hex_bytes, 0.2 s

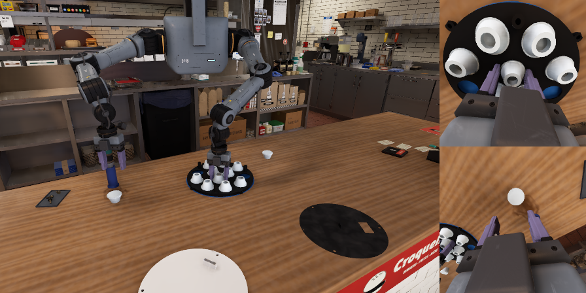R -402 451 899, 3 100 -5, -100 4 9, 63. L -4 571 1020, -1 100 -2, -97 0 26, 54. Base. Camera 597, 0 38 92, 100 0 0

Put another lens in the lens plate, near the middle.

80080080080080080055B80E80780B7F27D37FF451800800800
